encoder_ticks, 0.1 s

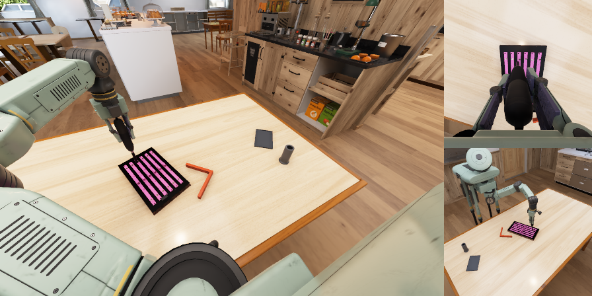R joints -50 114 90 77 70 98 -49, 787 110 183, -3 7 -100, 36 -93 -8, 31. Torso joints 579. Base. Head -26 45. Camera 229 -35 551, 63 -31 -71, -44 -90 0
1475,3343,3075,2929,2840,3164,1491,31,579,0,0,2048,1751,2561

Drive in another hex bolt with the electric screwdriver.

1431,3332,3044,2952,2821,3140,1500,1,579,0,0,2048,1752,2561
